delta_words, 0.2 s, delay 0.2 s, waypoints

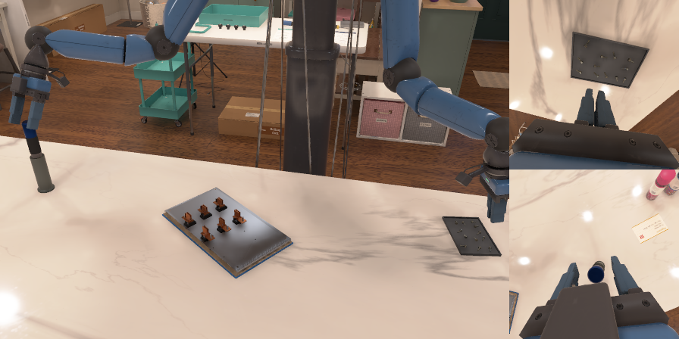R -623 525 1113, -24 87 -44, -88 0 48, 62. L 585 668 885, 19 98 -1, 3 0 100, 9. Camera 747, 0 52 85, 100 0 0

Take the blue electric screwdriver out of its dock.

R down 31 tipaway 0 L right 0 tipaway 0 open 1
